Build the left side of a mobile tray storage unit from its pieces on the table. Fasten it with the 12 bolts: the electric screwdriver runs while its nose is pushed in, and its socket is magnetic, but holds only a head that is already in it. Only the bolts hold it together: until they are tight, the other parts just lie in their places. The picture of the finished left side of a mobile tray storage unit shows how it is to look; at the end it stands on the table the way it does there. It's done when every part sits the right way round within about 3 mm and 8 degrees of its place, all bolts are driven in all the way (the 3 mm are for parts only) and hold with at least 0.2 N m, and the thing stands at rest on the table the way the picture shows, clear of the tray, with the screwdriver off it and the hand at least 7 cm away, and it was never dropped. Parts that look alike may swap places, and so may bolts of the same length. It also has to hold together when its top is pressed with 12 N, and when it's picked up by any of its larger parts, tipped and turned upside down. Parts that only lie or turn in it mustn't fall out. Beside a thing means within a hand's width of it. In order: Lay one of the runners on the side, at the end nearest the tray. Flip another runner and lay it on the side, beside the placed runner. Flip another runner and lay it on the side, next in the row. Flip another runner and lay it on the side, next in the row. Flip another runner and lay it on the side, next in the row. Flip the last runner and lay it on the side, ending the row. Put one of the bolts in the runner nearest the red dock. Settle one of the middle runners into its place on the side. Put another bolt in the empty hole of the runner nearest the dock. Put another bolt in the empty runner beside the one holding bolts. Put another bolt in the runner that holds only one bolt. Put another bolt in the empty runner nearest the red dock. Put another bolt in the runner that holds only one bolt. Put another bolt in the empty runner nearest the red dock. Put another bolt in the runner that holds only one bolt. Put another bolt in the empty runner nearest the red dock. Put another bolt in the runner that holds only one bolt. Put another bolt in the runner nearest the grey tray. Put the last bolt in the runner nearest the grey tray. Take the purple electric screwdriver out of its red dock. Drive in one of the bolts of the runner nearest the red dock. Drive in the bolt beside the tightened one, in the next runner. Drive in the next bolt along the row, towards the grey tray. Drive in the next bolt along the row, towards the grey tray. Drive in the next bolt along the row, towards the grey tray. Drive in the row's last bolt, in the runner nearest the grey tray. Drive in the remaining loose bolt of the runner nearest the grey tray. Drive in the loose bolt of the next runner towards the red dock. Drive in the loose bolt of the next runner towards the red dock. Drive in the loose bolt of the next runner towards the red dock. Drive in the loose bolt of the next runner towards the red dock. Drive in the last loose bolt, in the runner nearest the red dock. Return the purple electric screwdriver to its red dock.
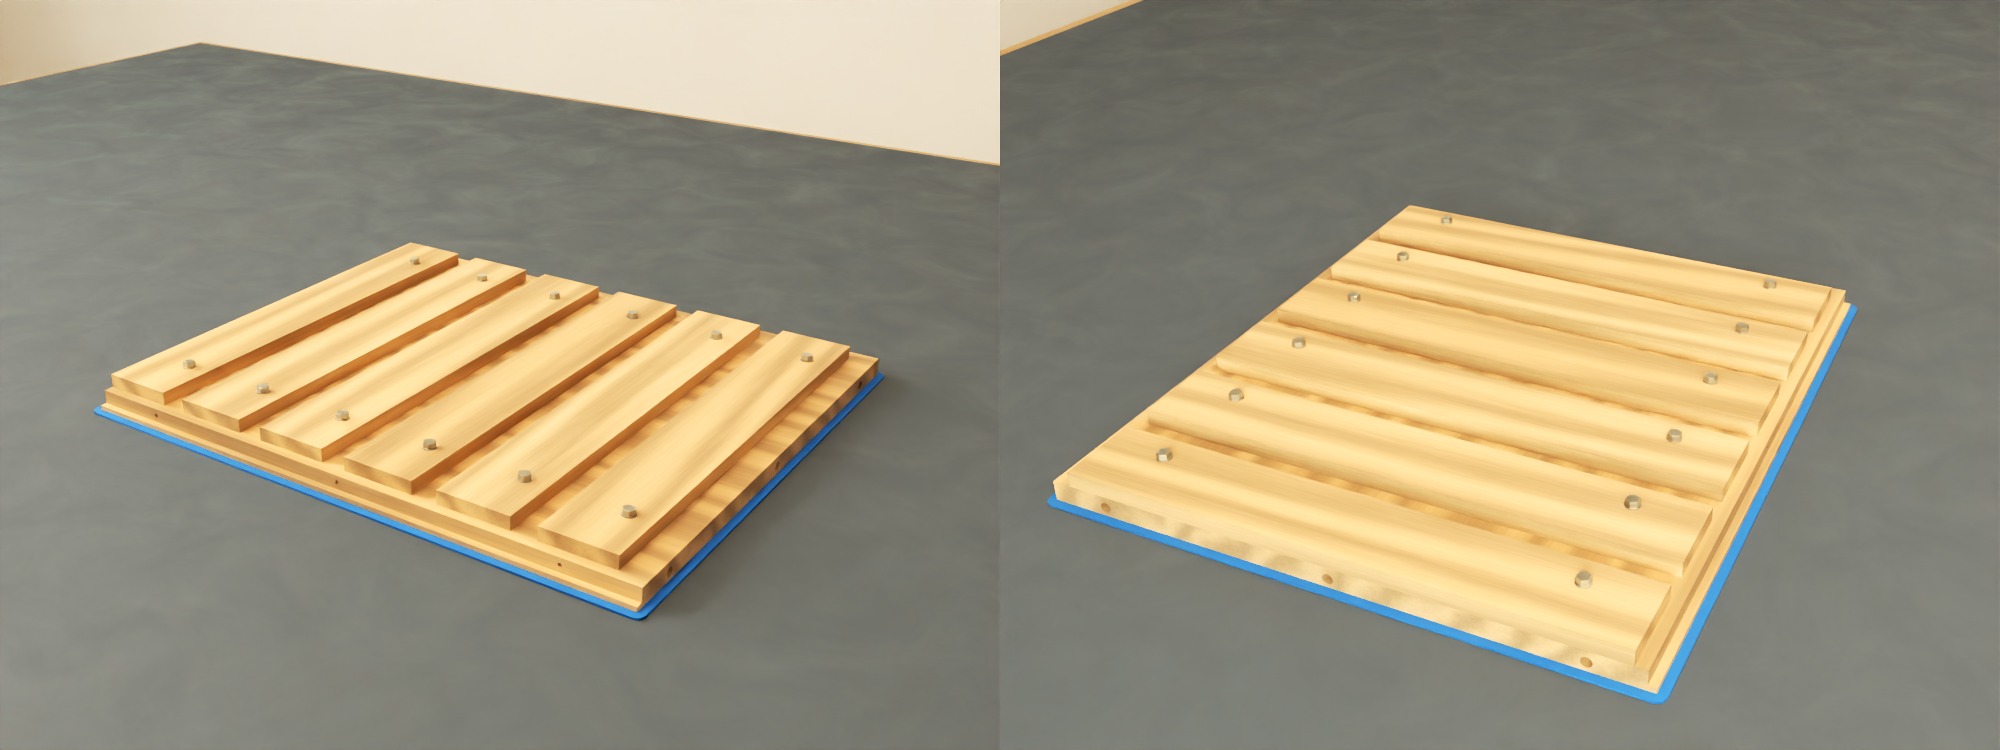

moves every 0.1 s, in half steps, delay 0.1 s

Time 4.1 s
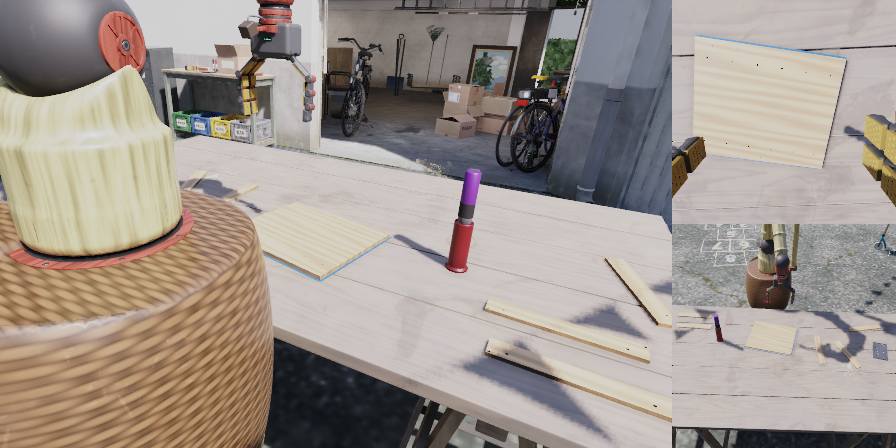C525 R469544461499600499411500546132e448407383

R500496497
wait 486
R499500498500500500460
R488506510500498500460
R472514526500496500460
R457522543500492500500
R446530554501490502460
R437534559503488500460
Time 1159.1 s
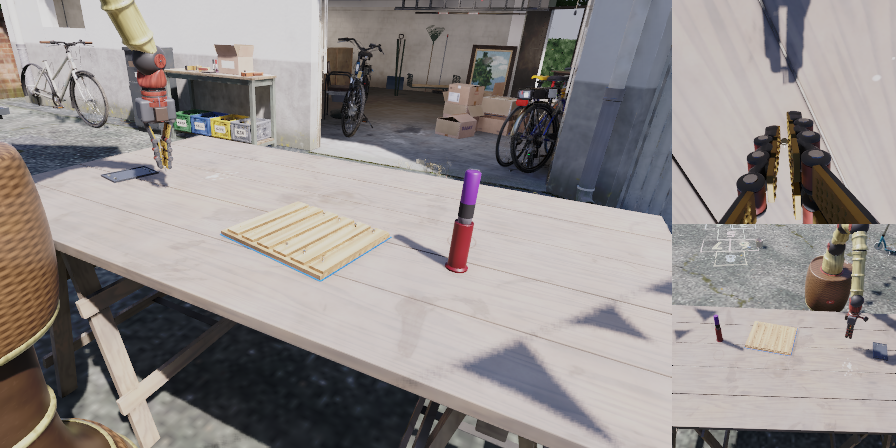C525 R377591531496600508578498563006e357436470

R568494421515518509500
R566492420515518509500
R568492419515520506500
R570494422515520506500
R569496423515518506500
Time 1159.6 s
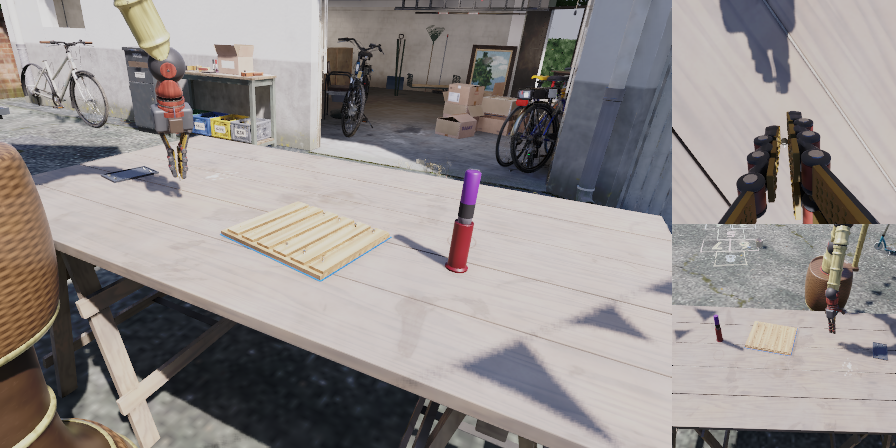C525 R396590511491597523588497548006e369433453

R566498423515518506500
R566500423517518505500
R566500423517520505500
R566500423517520505500
R563500422515520503500
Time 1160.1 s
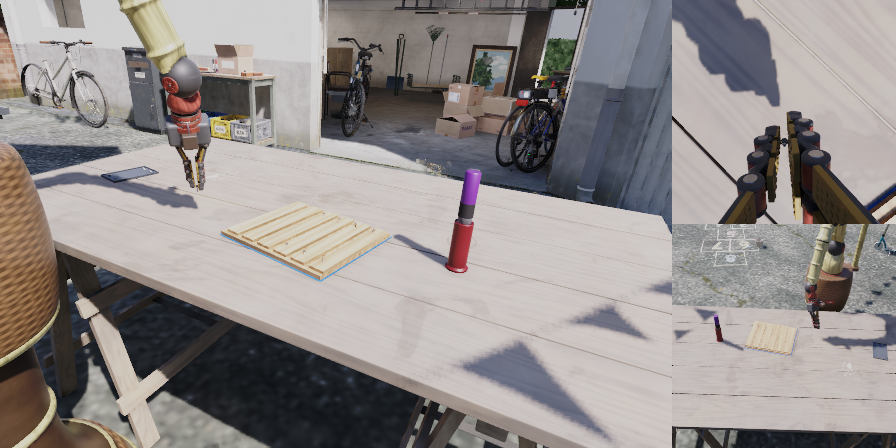C525 R414590490490591540595496531006e378436433

R563502422517520502500
R565502421517518502500
R566502420517518502500
R569500420516520500500
R564504427514518499500
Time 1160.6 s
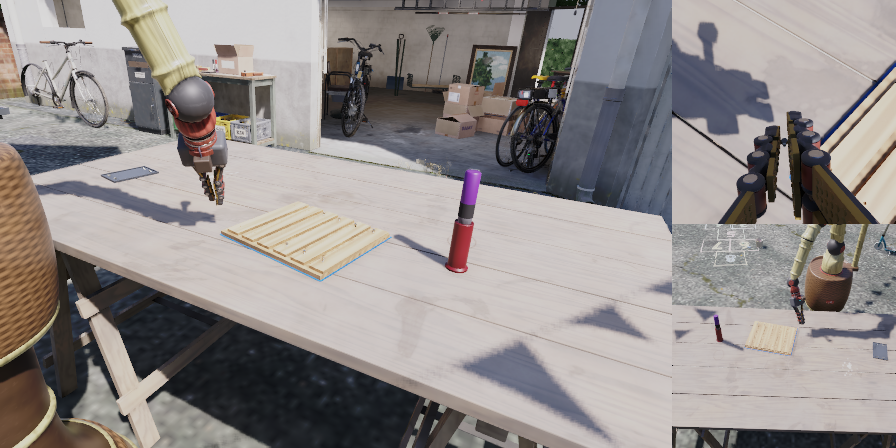C525 R430591472495584554599496516006e386442416

R553508441510512500500
R543512452506508501500
R537520460503506500500
R531524462
R523522468
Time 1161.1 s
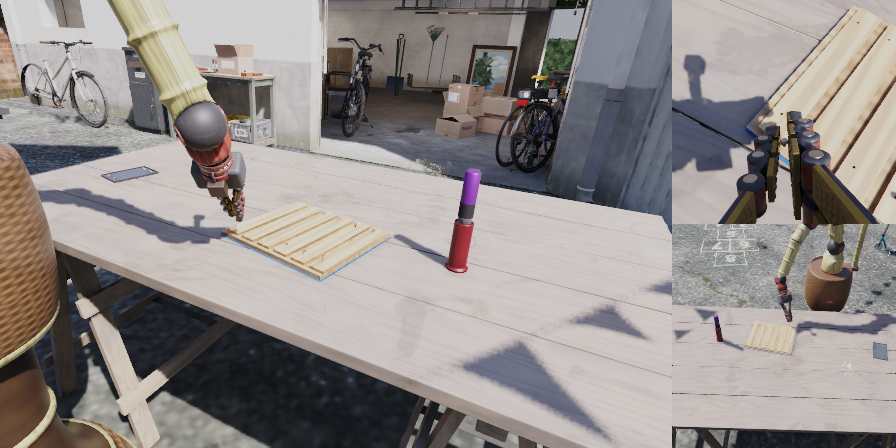C525 R445593455501578563600496503006e395449405

R514512479
R504504489
hold
hold
R497496500502500499500
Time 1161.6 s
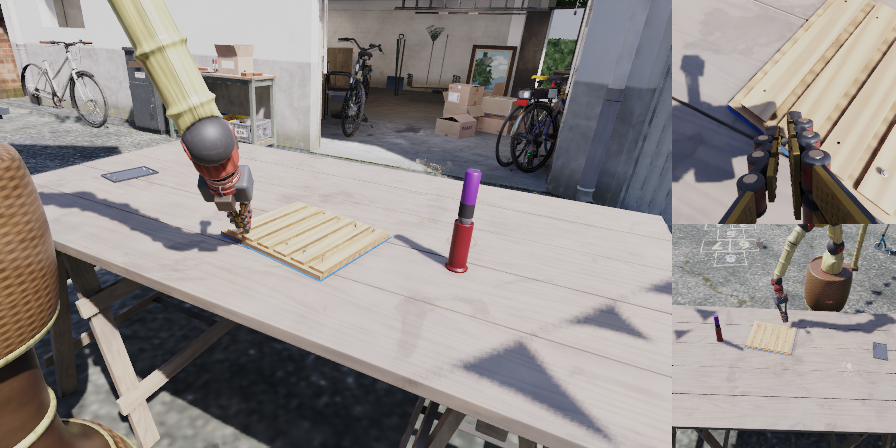C525 R450598449502578563600496502006e398452403

hold
hold
hold
hold
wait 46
R504498502
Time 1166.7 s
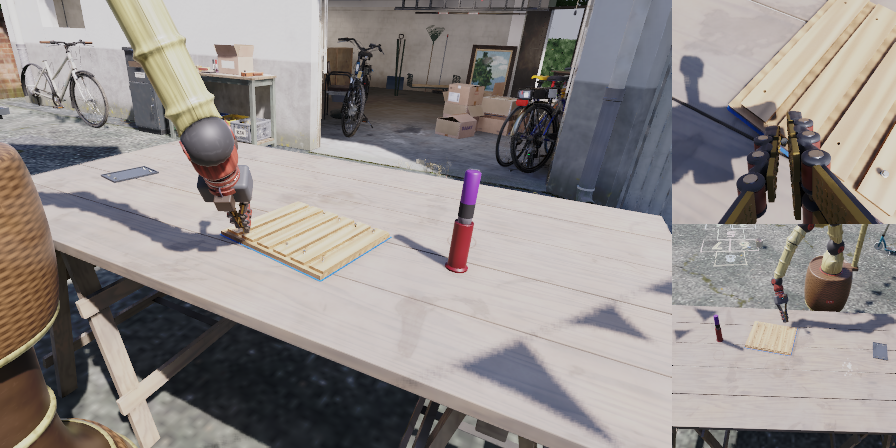C525 R450598449502577563600495502006e398453402

R517498505
R529498504
R539498504
R544498503
R544498503
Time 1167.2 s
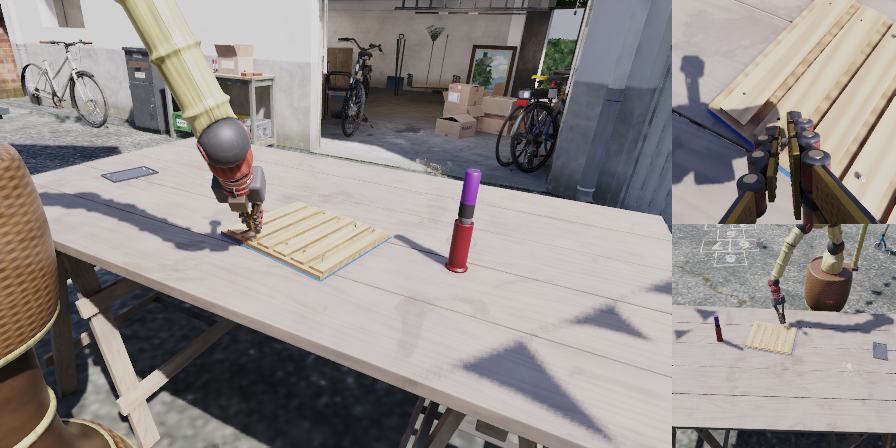C525 R458598450502577563600495503006e401455403

R535498502
R523504502
R511506501
R503504500
R500500500
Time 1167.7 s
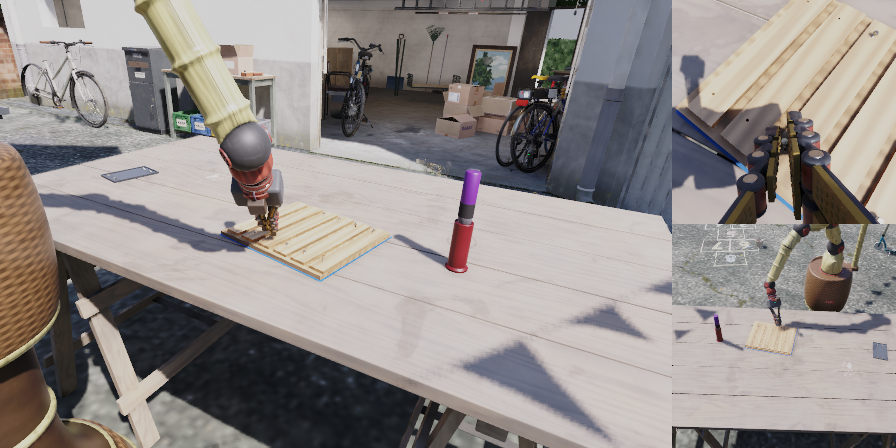C525 R465600451502577563600495503006e406458403

hold
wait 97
R497496497
R496496495
R496498495
R496500498
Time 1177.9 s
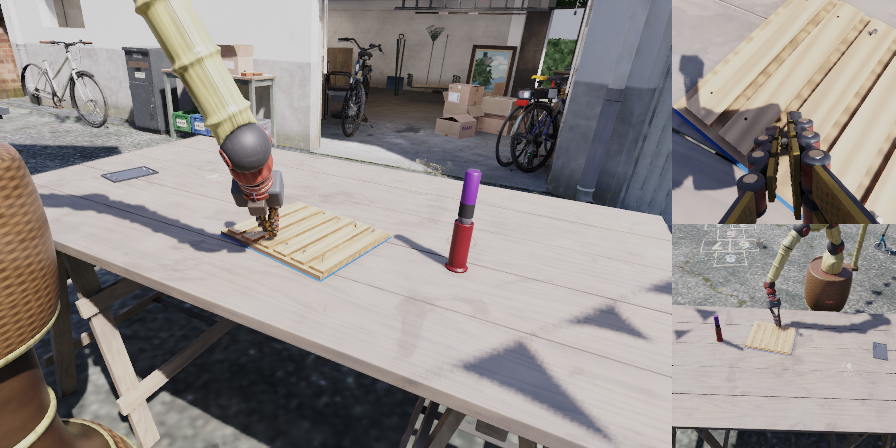C525 R465600451502577563600495502006e406459403

R497500500
hold
hold
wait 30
R499498498
R499500498
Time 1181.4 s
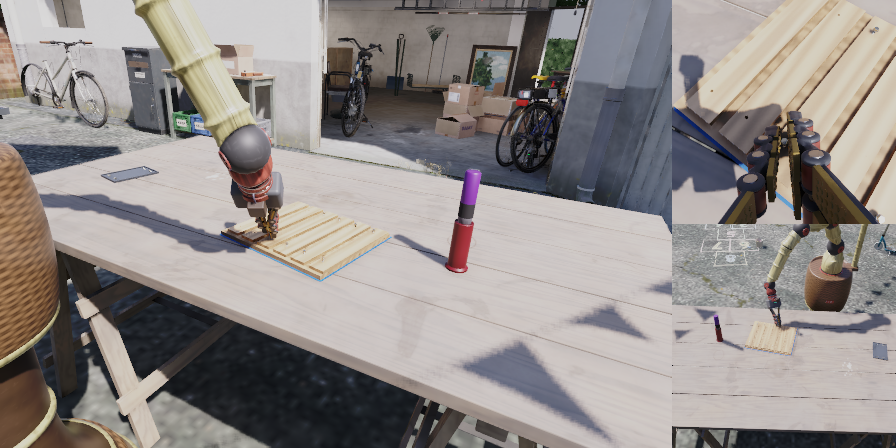C525 R465601451502577563600495502006e406459403

R499500498
R499500498
R499500498
R497500500
hold
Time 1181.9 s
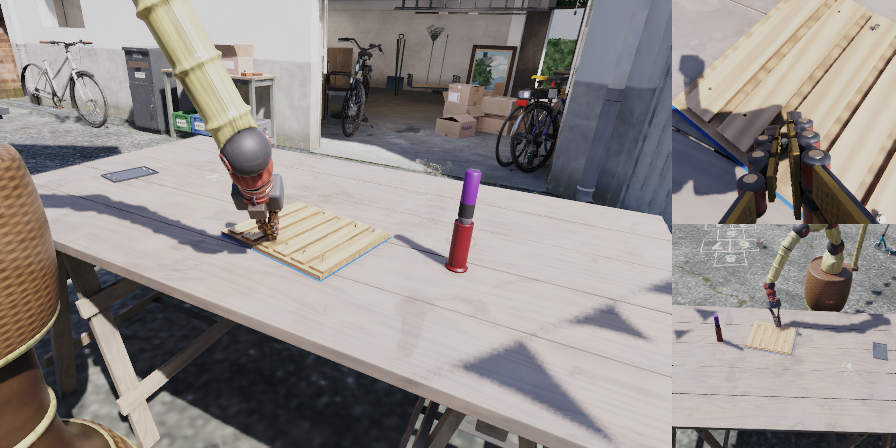C525 R465602451502577563600495502006e407460403

R497500500
R498500501
R497496500
hold
hold
hold
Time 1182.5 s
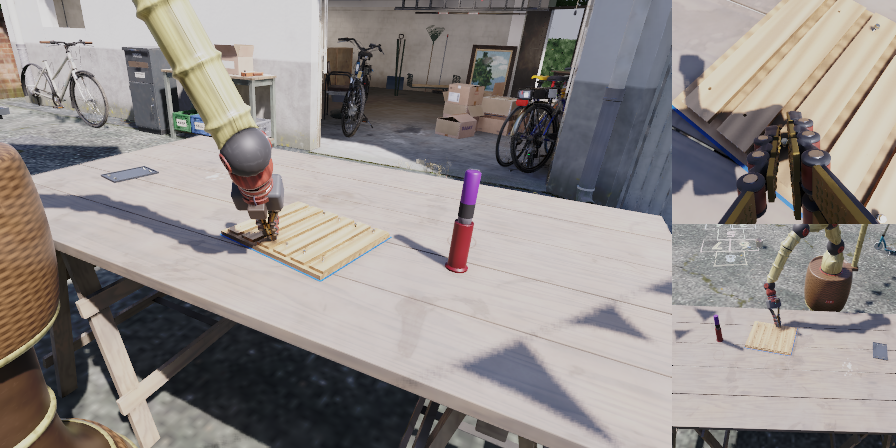C525 R465602451502577563600495502006e407460403

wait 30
R498496501
R498492501
R498490501
hold
R496494498
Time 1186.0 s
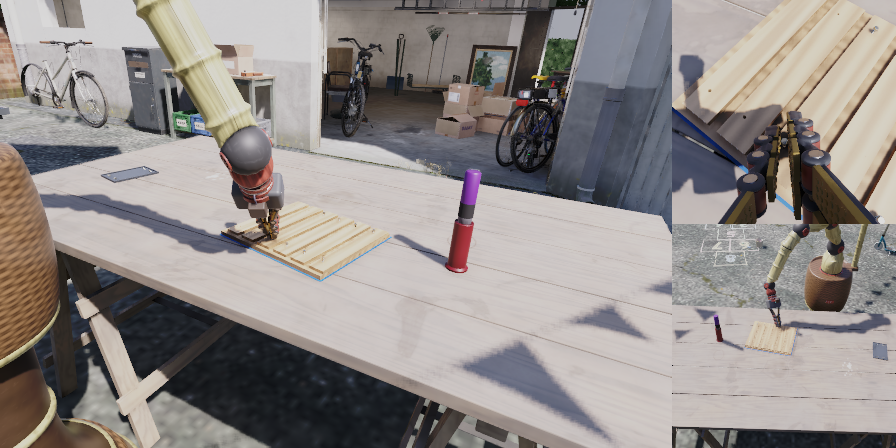C525 R465601451502577563600495502006e406459403

R496498498
hold
R497500500
R497500500
R497500500
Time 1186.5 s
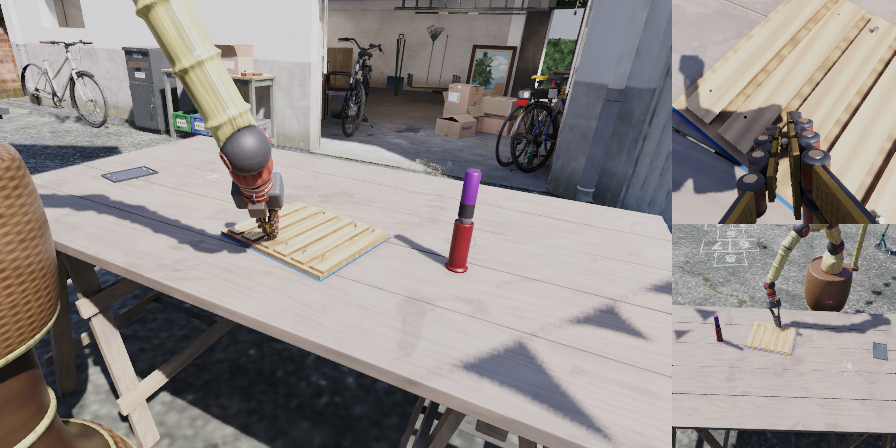C525 R465601451502577563600495502006e407460403

R497500500
hold
R497500500
hold
R497496500
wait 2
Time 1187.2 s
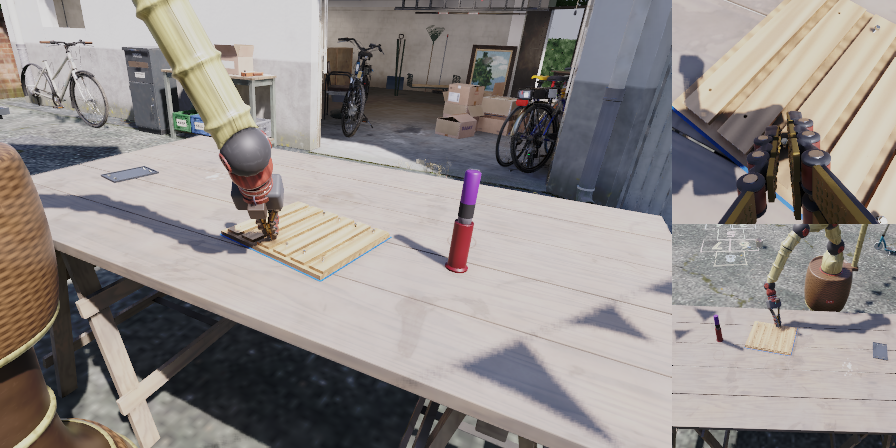C525 R465602451502577563600495502006e407460403

hold
hold
hold
hold
hold
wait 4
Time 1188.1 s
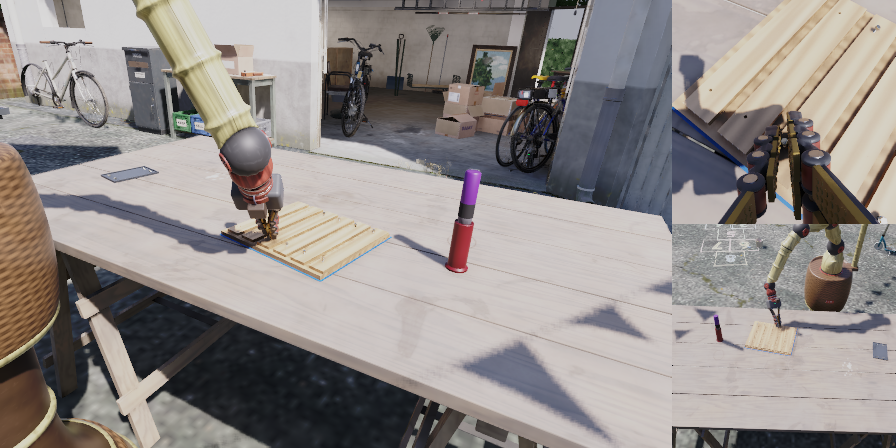C525 R465602451502577563600495502006e407460403

hold
hold
hold
hold
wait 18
R497494497
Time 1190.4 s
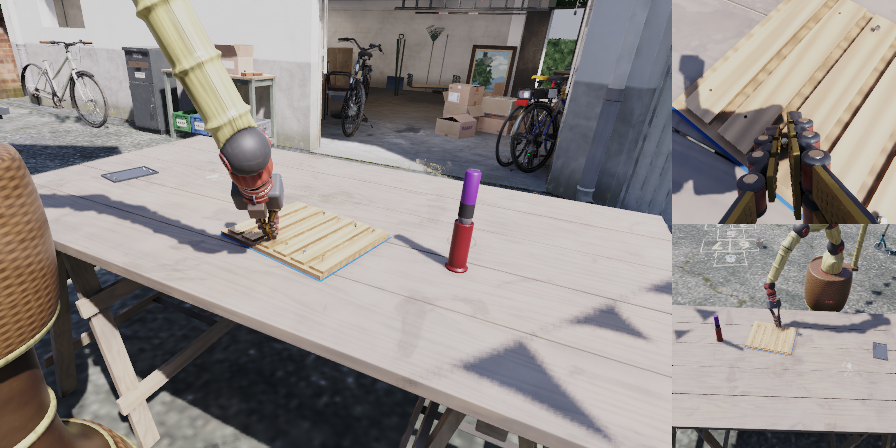C525 R465602451502577563600495502006e407460403

R497492497
hold
hold
R499498498
R499500498
hold
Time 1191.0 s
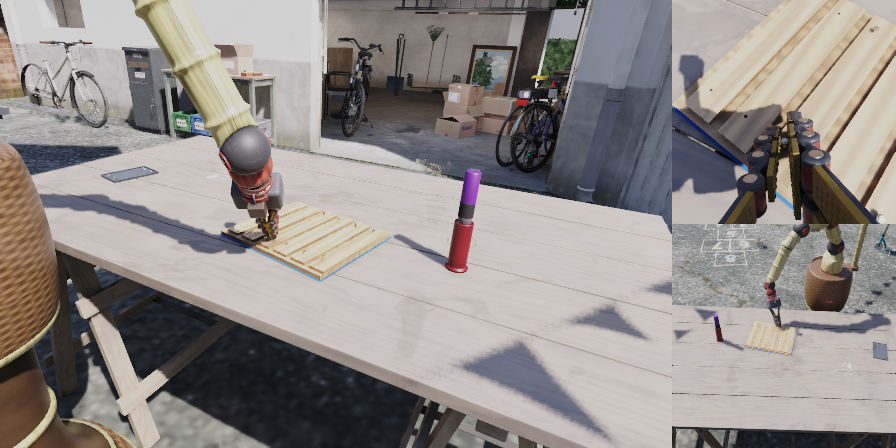C525 R465601451502577563600495502006e407459403

R497498500
R499498498
hold
R497498500
R497500500
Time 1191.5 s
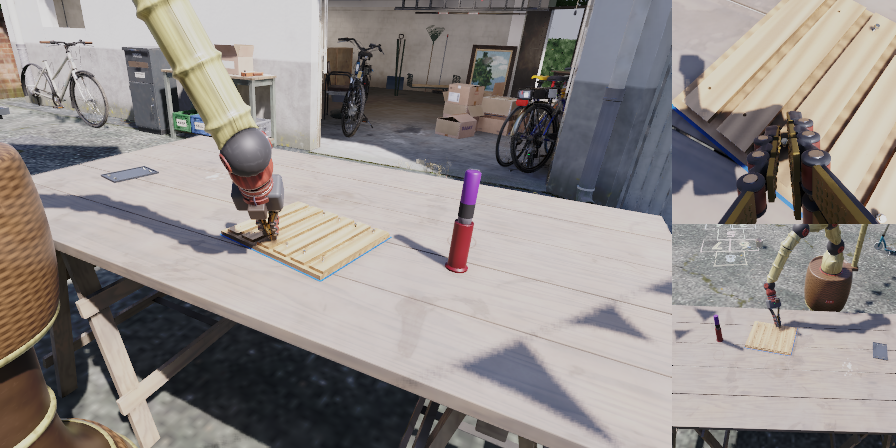C525 R465602450502577563600495502006e407460403

hold
R497500500
R497500500
hold
hold
R497500500
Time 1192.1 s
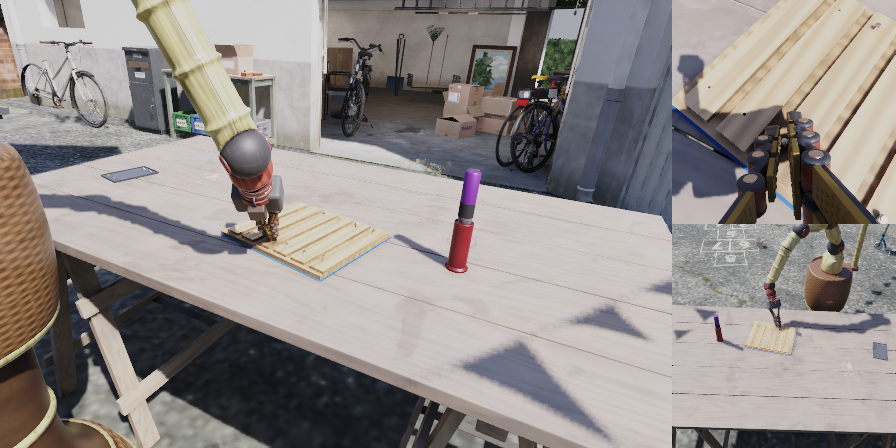C525 R465603450502577563600495502006e407461403

hold
R497496500
hold
hold
hold
hold
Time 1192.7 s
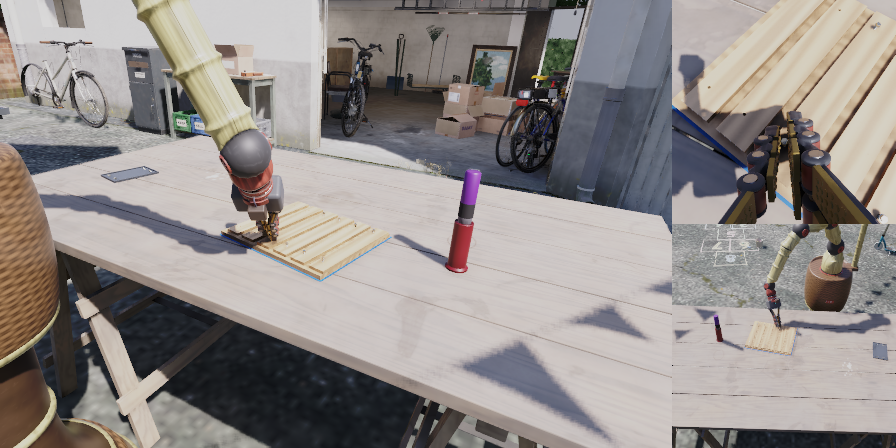C525 R465603451502577563600495502006e407460403

hold
hold
hold
hold
hold
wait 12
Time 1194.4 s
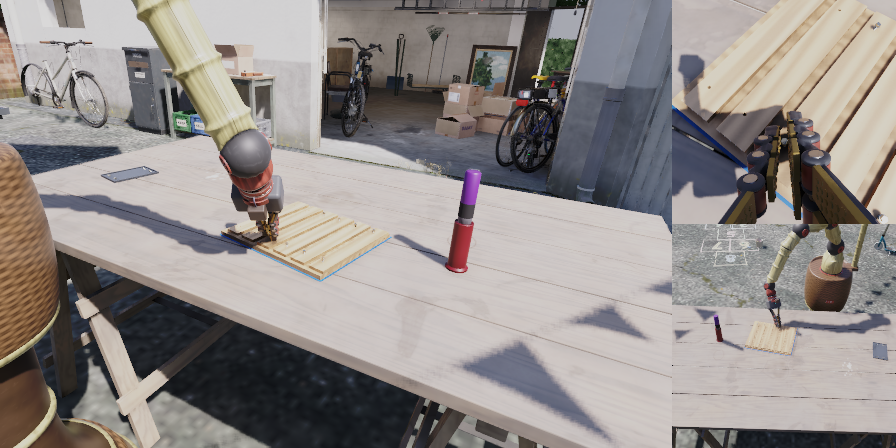C525 R465603451502577563600495502006e407460403

hold
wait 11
R499496498500500500514
R499496498500500500504
hold
hold
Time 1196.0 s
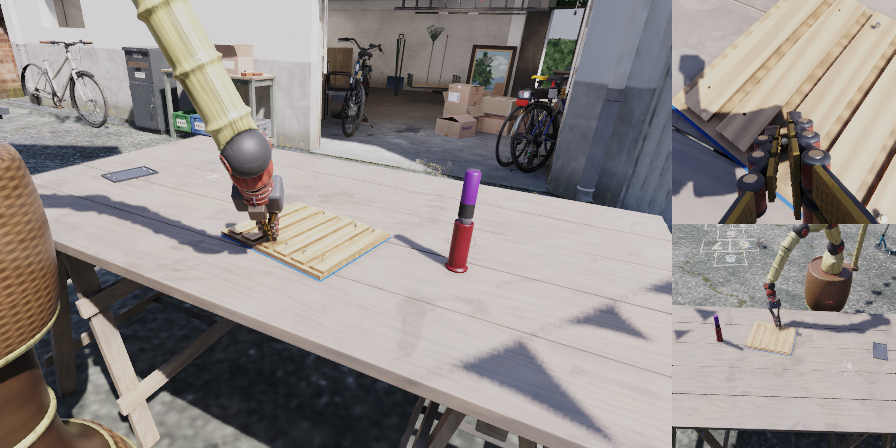C525 R465603450502577563600495502006e407460403

hold
R497498500
hold
hold
hold
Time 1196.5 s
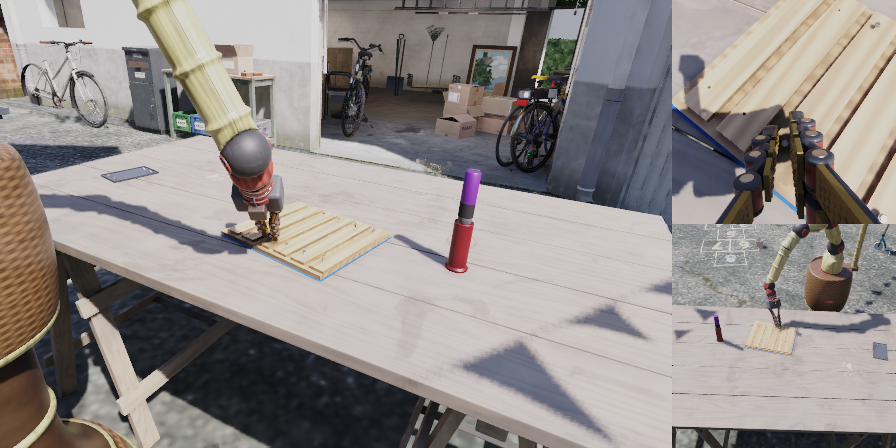C525 R465602450502577563600495502010e407460403

hold
hold
hold
hold
hold
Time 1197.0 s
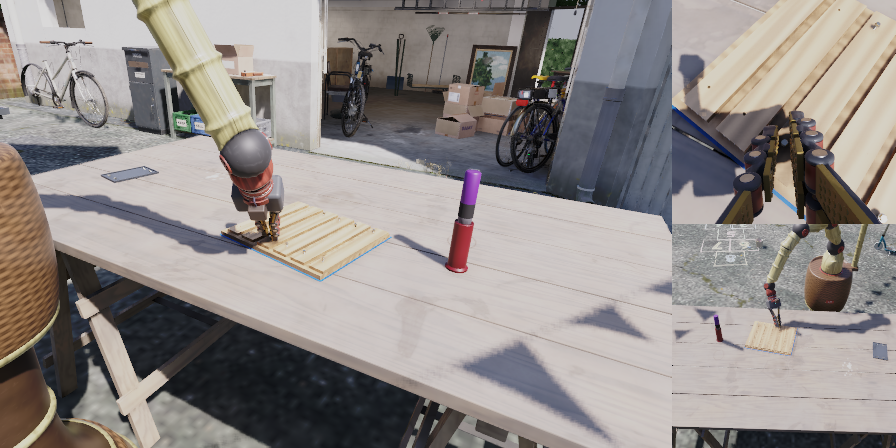C525 R465602450502577563600495502010e407460403

hold
hold
hold
hold
hold
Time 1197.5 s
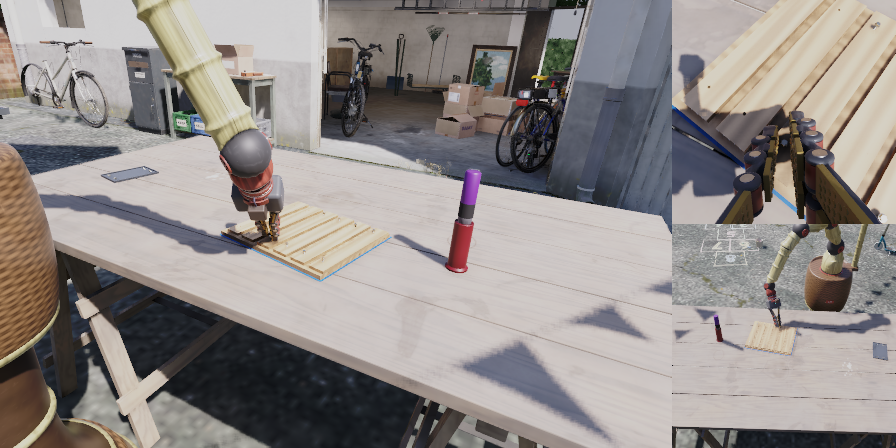C525 R465602450502577563600495502010e407460403

hold
hold
hold
hold
hold
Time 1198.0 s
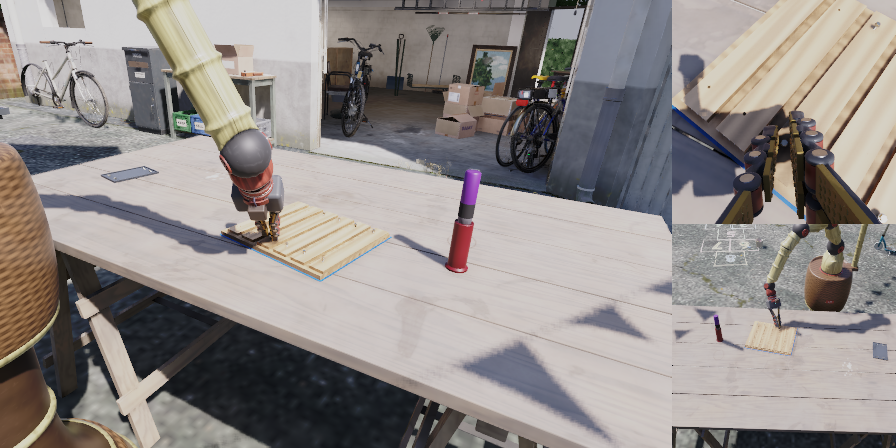C525 R465602450502577563600495502010e407460403

hold
hold
hold
hold
hold
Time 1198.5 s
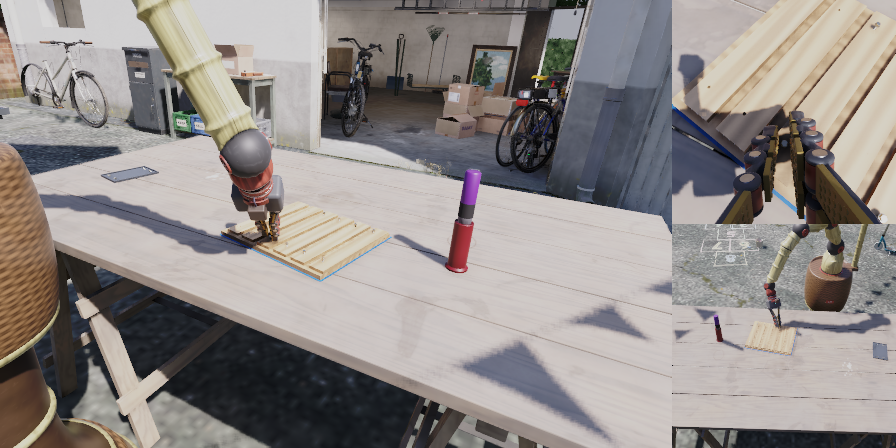C525 R465602450502577563600495502010e407460403

hold
hold
hold
hold
hold
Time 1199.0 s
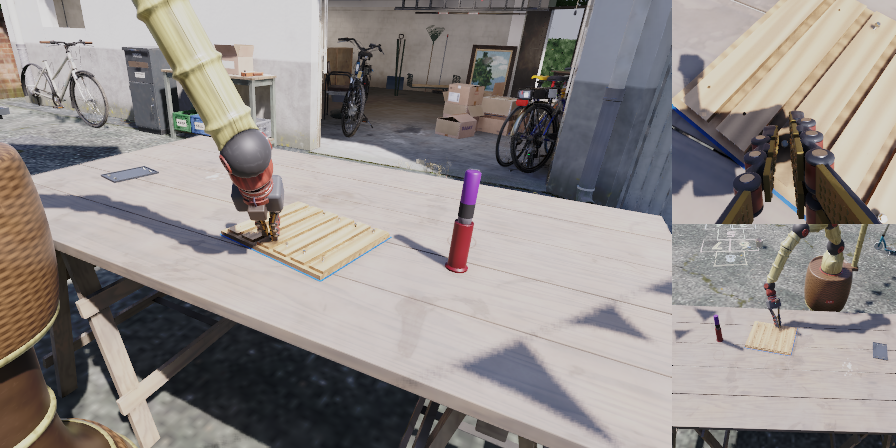C525 R465602450502577563600495502010e407460403

hold
hold
hold
hold
hold
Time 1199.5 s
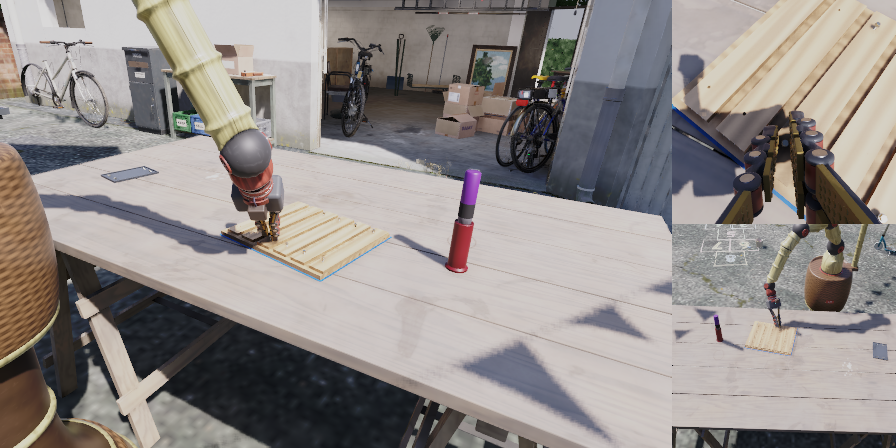C525 R465602450502577563600495502010e407460403

hold
hold
hold
hold
hold
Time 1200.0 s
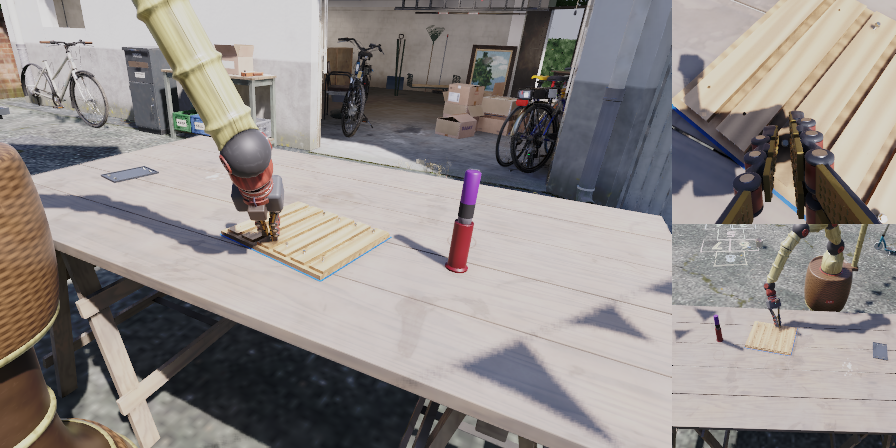C525 R465602450502577563600495502010e407460403

hold
hold
hold
hold
hold
